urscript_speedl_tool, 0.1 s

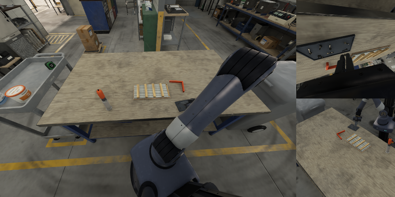R 273 640 437, -40 69 60, -88 -9 -47, 6. Base. Camera 688, 0 80 61, 100 0 0

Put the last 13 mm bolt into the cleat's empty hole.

speedl(in_tool([-0.076, -0.014, 0.033, -0.78, 0.61, -0.48]), a=5)
rq_move(255)
set_base([0.000, 0.000, 0.00])
